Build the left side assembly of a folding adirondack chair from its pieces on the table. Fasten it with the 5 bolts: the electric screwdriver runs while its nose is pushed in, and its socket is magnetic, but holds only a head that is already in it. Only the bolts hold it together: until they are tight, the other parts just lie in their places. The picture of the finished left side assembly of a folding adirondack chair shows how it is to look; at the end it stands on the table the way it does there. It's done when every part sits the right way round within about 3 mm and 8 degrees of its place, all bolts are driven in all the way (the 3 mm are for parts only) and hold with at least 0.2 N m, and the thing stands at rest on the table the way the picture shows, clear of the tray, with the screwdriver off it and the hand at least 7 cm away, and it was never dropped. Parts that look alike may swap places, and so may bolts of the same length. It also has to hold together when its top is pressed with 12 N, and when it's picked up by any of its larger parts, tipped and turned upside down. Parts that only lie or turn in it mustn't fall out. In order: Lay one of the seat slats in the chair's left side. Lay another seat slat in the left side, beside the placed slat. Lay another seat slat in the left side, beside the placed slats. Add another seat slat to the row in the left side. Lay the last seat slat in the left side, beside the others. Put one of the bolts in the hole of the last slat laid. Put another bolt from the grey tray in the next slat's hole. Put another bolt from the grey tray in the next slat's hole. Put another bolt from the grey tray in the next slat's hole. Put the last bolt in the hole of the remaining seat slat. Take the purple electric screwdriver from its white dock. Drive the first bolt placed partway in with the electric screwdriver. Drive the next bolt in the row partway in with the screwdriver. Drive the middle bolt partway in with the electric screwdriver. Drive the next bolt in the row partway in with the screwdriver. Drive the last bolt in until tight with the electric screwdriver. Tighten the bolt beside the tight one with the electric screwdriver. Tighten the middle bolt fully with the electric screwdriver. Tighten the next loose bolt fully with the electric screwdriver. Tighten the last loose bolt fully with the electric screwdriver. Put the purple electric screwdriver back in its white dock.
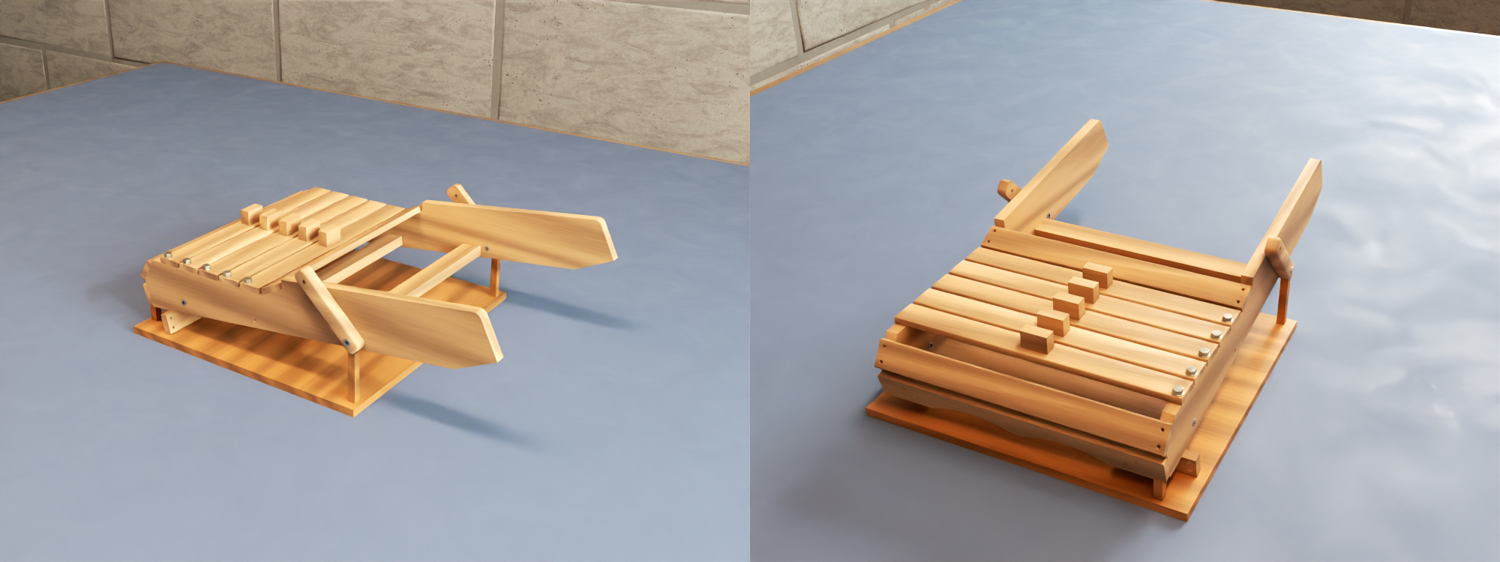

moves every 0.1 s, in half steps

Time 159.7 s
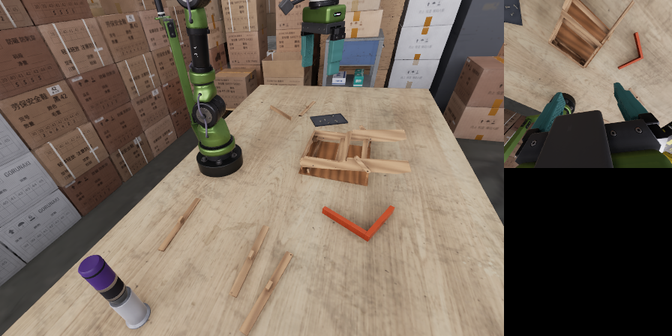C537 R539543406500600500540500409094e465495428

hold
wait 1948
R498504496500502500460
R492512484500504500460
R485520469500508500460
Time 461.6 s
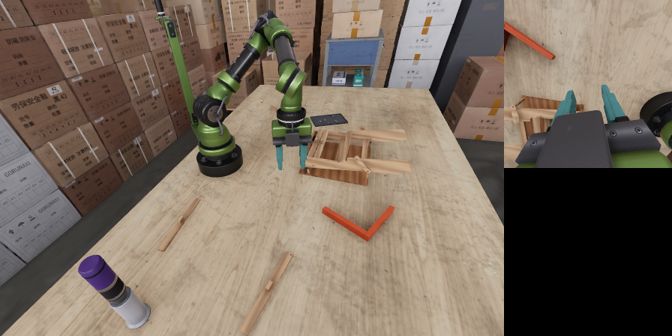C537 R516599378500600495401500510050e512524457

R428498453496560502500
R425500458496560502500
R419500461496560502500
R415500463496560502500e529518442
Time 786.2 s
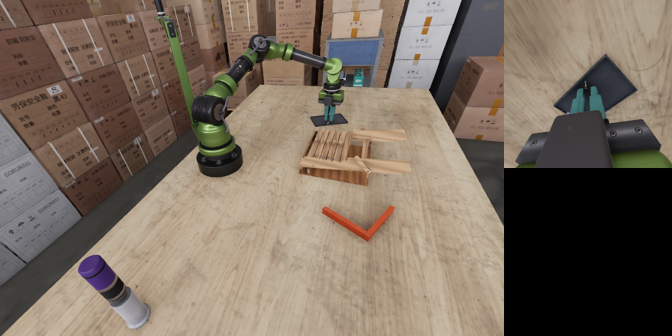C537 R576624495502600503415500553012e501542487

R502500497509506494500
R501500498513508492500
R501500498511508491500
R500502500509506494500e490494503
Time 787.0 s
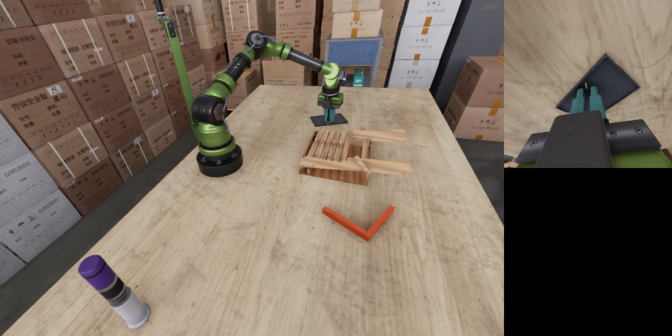C537 R576625495510598514420500559012e499539487

R500502500
R500502500
R500504500
hold
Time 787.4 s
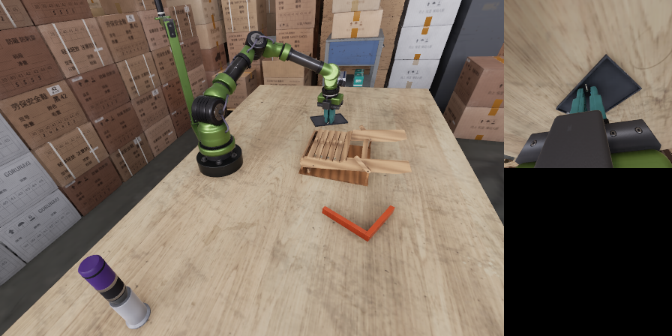C537 R576626494510598514420500560012e499539487

R500502500500500500488
hold
hold
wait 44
R500496500
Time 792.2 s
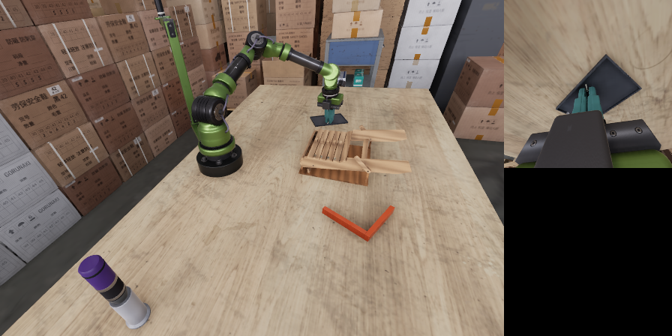C537 R576626494510598514420500560006e499539487

R498484499
R497462498501500498500
R495442494504500498500
R491428481509502494500
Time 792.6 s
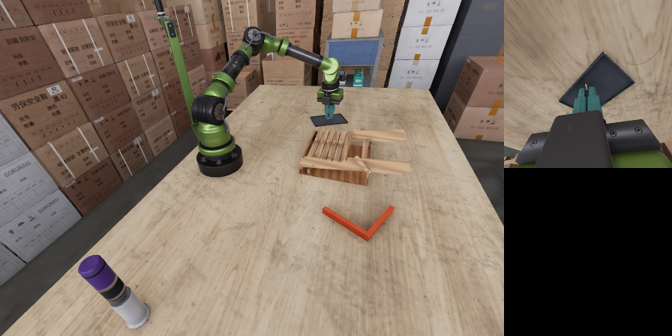C537 R576618494511598515420500560006e496534485

R484426461515502489500
R475434442522504484500
R471450432526504482500
R468466425527506480500
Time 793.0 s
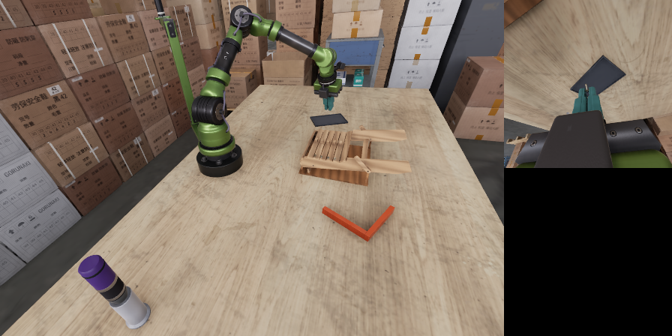C537 R571604482523593530421500562006e488517474

R468478422528506478500e475438422
R466486421528506478500
R465490423528506478500
R463494421526504477500
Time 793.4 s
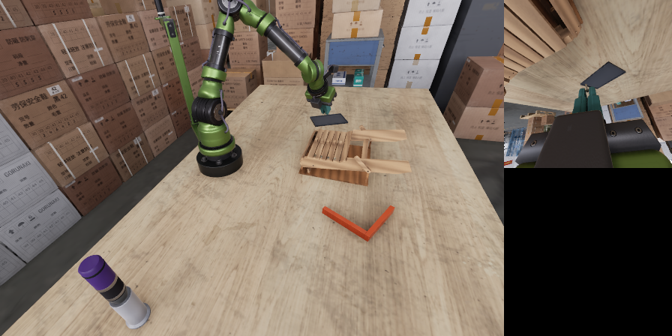C537 R563600465540579547425499566006e484505457

R463496421526504477500
R463494421526504477500
R463492421526504474500
R464492420526506474500
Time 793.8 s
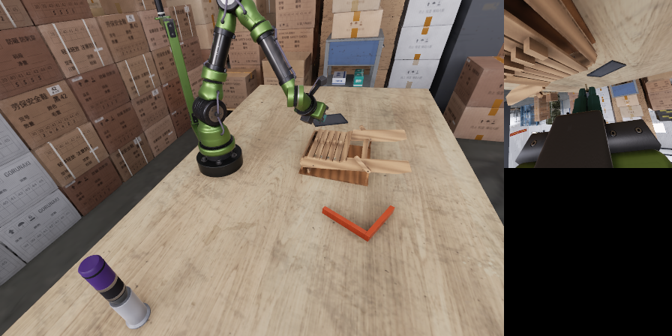C537 R555599448555559559427499568006e487502444

R465492418526504474500
R467492417526504474500
R465490418526506474500
R464490420526506474500
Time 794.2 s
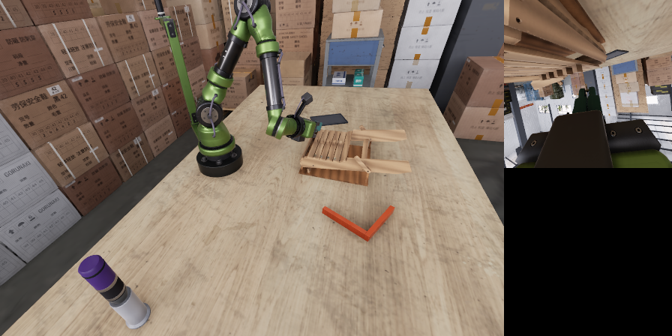C537 R547597430567535566430499571006e501508429

R464496420525506476500
R467502427522506476500
R471506437518504479500
R478508449515504483500
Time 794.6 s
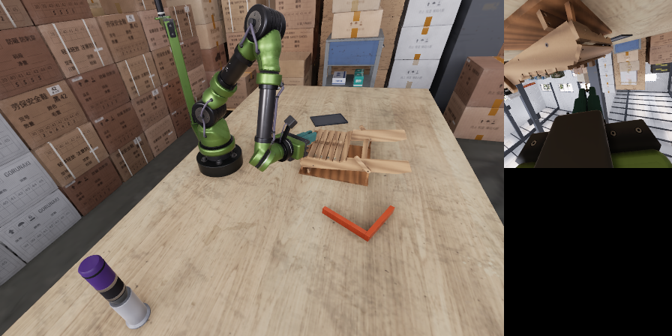C537 R539597415573512567433499574006e506518403

R482510460512502487500e503540435
R488514472509502491500
R493516483506502495500e508530471
R495514489
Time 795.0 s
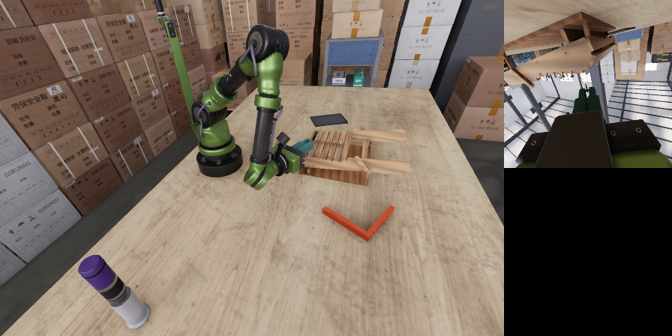C537 R537599409575502566434499575006e507525392

R496514495501500498500e512518494
R500512497
R500510500e513512502
R500506500
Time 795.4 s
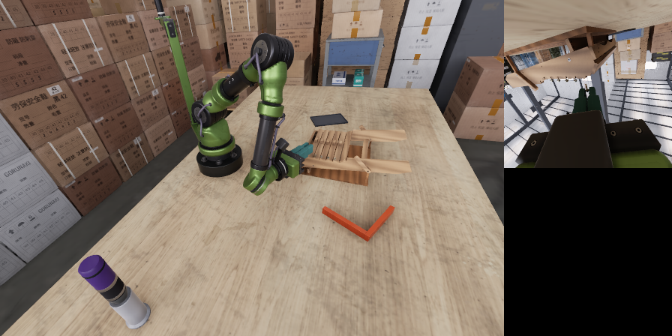C537 R536602408575500566434499575006e509529391

R502506501e511508505
R503506500
hold
R500502500
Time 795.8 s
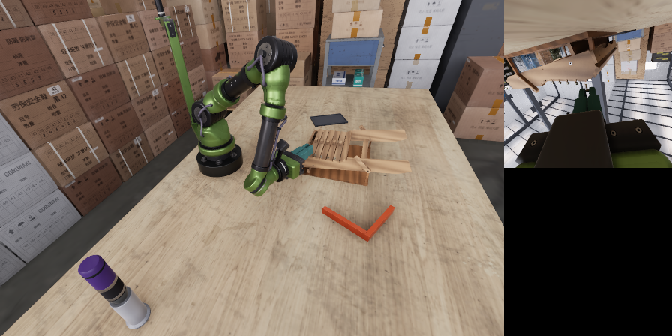C537 R536603408575500566434499575006e510530391

hold
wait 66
R502502501
R502504501
R500504500
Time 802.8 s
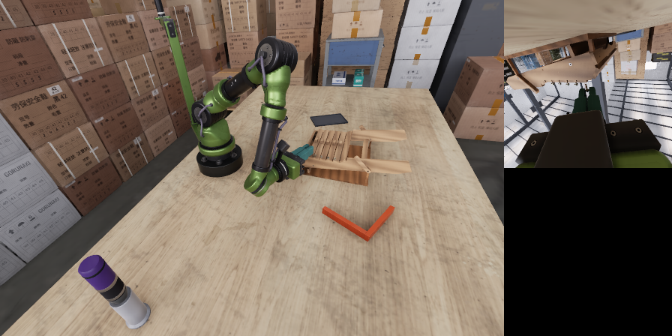C537 R537604408575500566434499575006e511531391

R498504499
hold
R500502500
hold
R500502500
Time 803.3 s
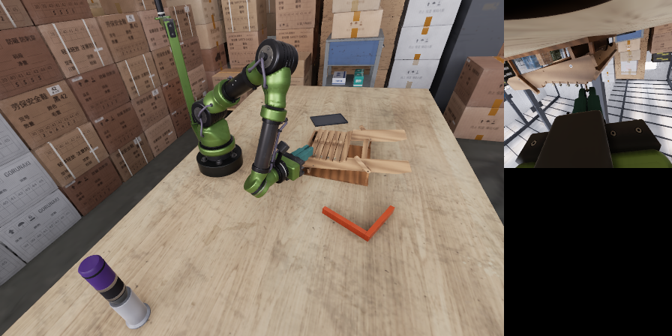C537 R536604408575500566434499575006e511531391

R500502500
R500502500
R500504500
hold
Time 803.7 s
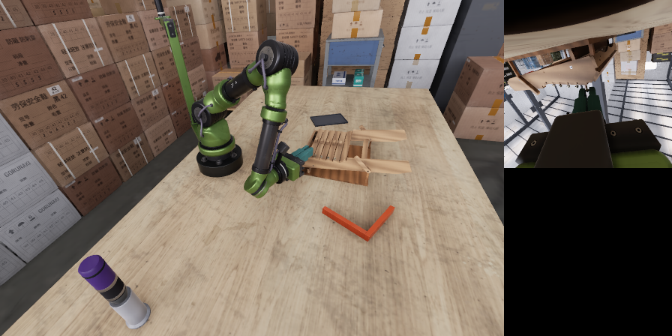C537 R536605408575500566434499575006e511532390

R500502500
hold
R502502501
R502504501
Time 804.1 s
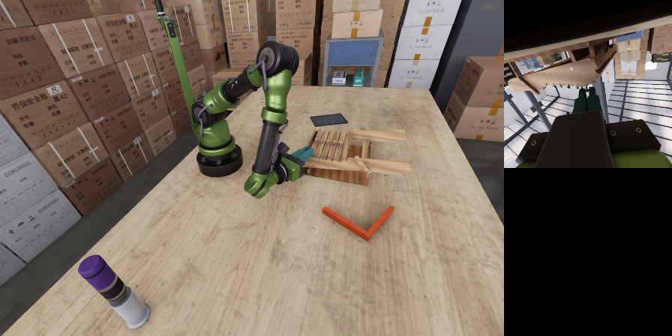C537 R537606408575500566434499575006e511532390

hold
R500504500
R500504500
hold
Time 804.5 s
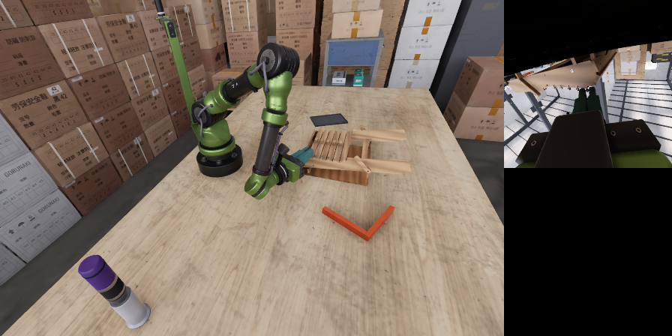C537 R537606408575500566434499575006e512533390

hold
hold
hold
hold
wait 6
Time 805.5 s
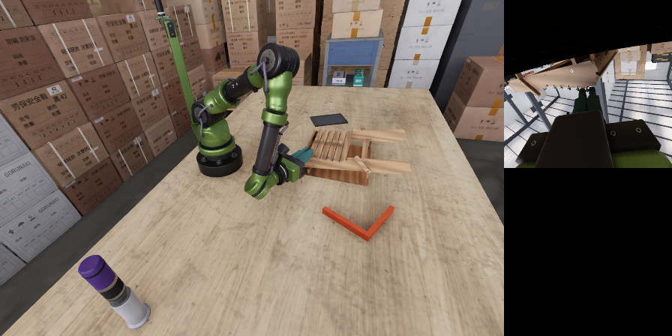C537 R537606408575500566434499575006e512533390

hold
hold
hold
hold
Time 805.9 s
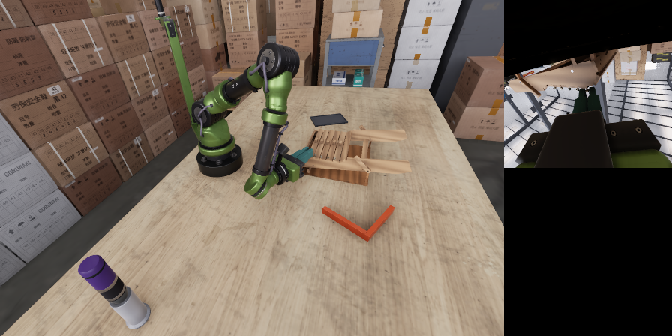C537 R537606408575500566434499575006e512533390

hold
hold
hold
hold
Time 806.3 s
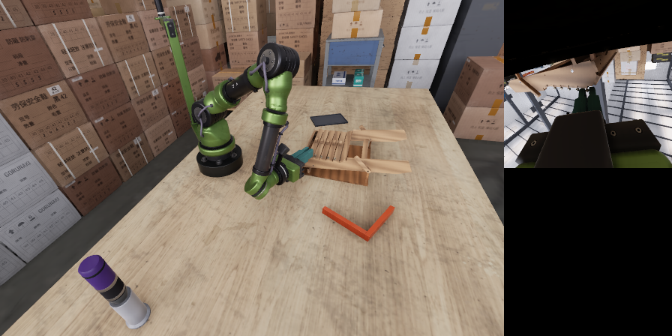C537 R537606408575500566434499575006e512533390

hold
hold
hold
hold
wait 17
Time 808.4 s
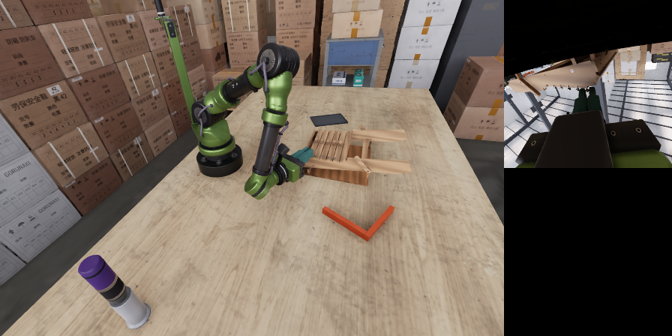C537 R537606408575500566434499575006e512533390

hold
hold
hold
hold
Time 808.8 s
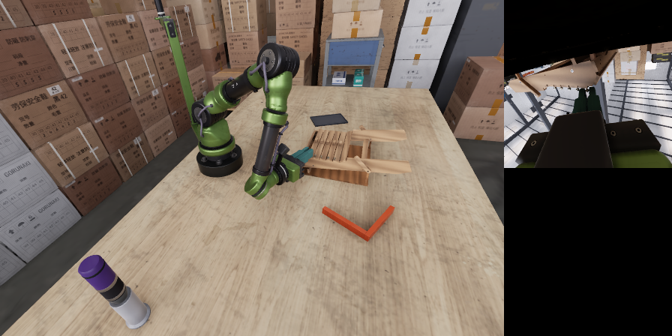C537 R537606408575500566434499575006e512533390

hold
hold
hold
hold
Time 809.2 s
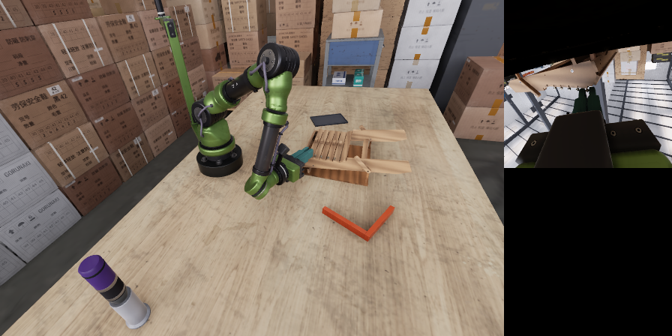C537 R537606408575500566434499575006e512533390

hold
hold
hold
hold
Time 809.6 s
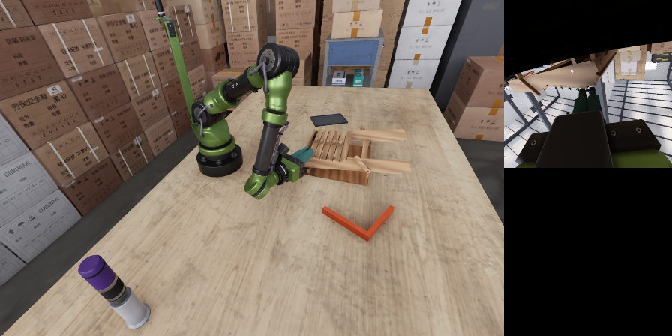C537 R537606408575500566434499575006e512533390

hold
hold
hold
hold
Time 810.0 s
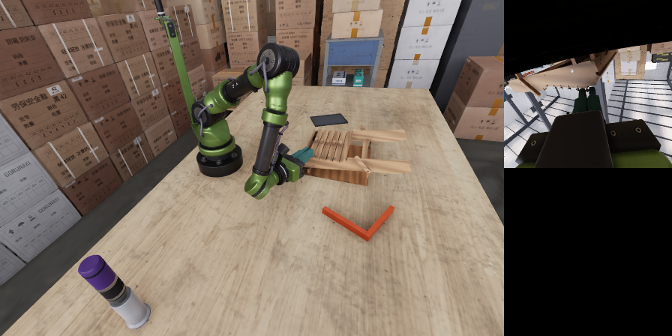C537 R537606408575500566434499575006e512533390

hold
hold
hold
hold
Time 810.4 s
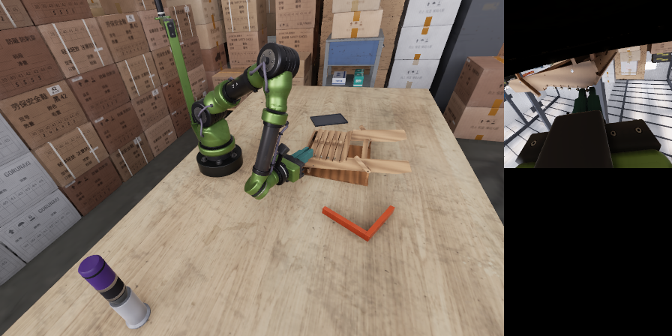C537 R537606408575500566434499575006e512533390

hold
hold
hold
hold
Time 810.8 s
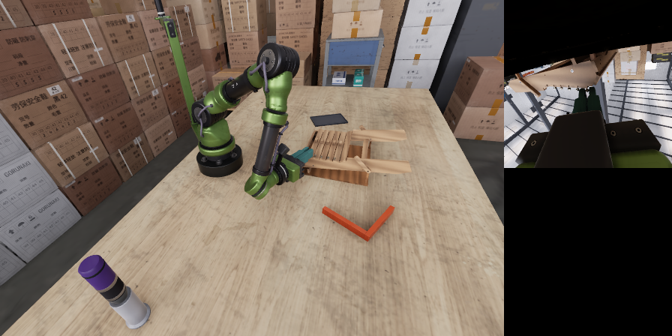C537 R537606408575500566434499575006e512533390

hold
hold
hold
hold
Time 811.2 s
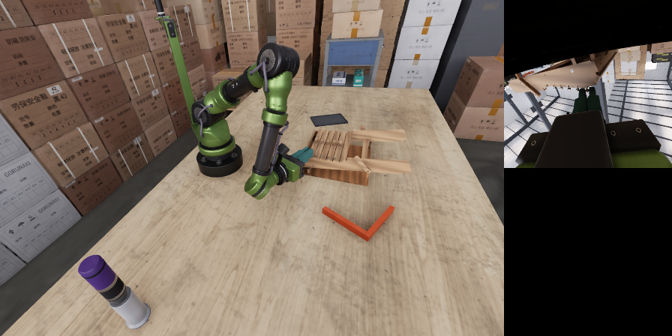C537 R537606408575500566434499575006e512533390

hold
hold
hold
hold
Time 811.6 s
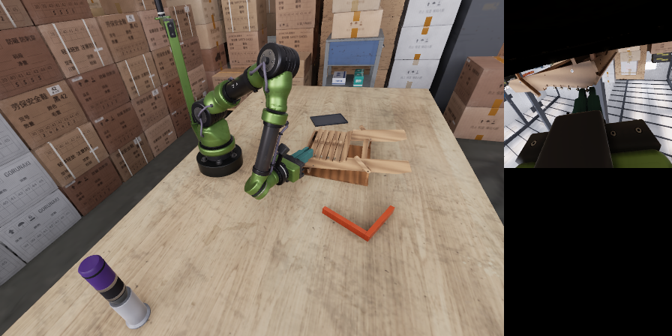C537 R537606408575500566434499575006e512533390

hold
hold
hold
hold
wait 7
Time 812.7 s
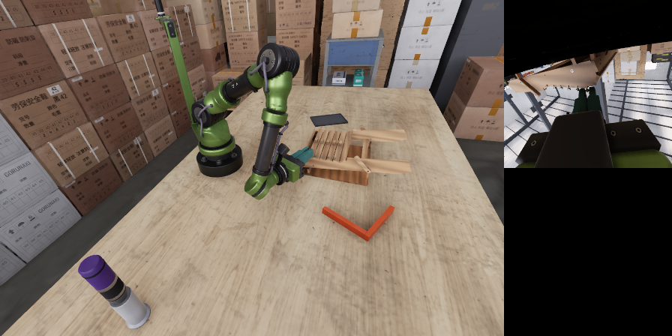C537 R537606408575500566434499575006e512533390

hold
hold
hold
hold
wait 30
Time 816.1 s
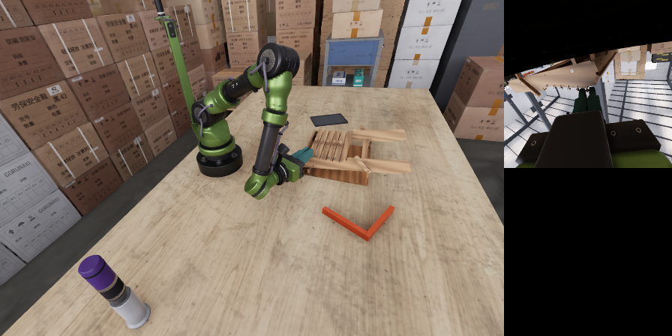C537 R537606408575500566434499575006e512533390

hold
hold
hold
hold
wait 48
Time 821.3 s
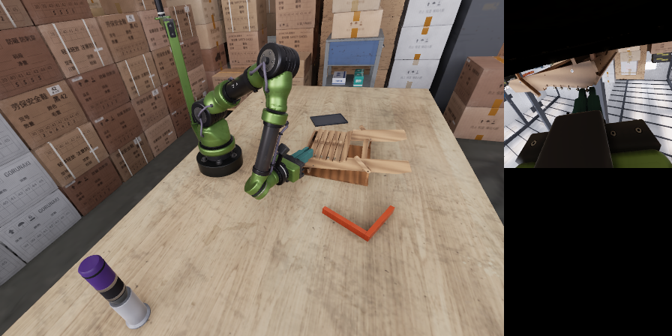C537 R537606408575500566434499575006e512533390

hold
hold
hold
hold
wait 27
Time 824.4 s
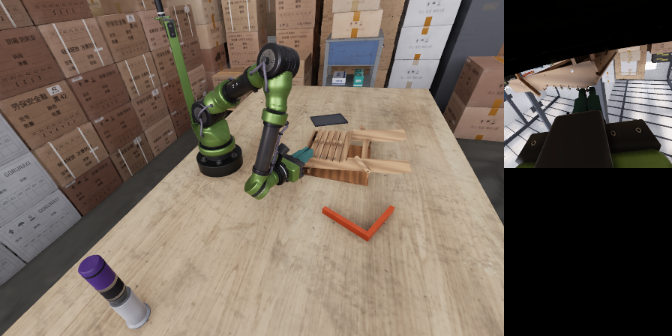C537 R537606408575500566434499575006e512533390

hold
hold
hold
hold
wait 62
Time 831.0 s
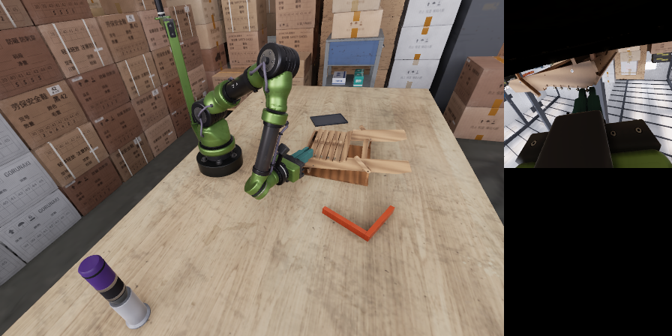C537 R537606408575500566434499575006e512533390

hold
hold
hold
hold
